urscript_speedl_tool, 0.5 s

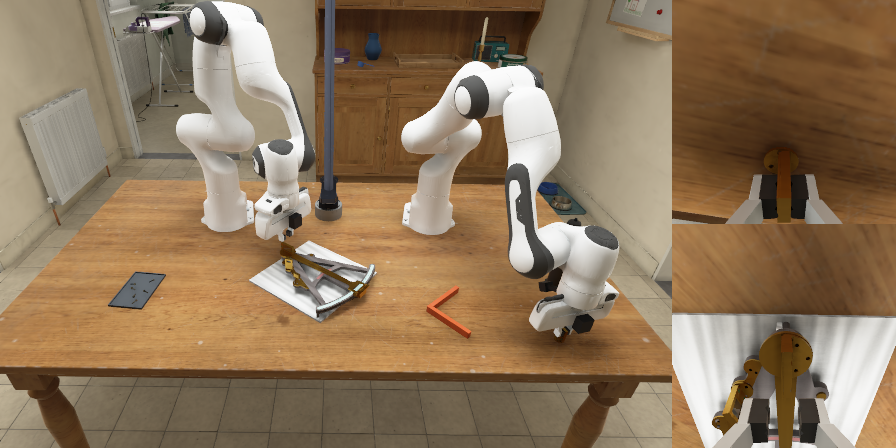R -142 716 1089, 0 100 0, 61 0 80, 18. L 571 786 774, 0 100 0, 97 0 25, 7. Camera 822, 1 53 85, 100 -1 0

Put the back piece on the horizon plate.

speedl(in_tool([0.045, -0.190, -0.025, -0.01, 0.09, -0.06]), a=5) # right
rq_move(208) # right
speedl(in_tool([0.076, -0.128, -0.090, 0.00, 0.01, 0.11]), a=5) # left
rq_move(243) # left
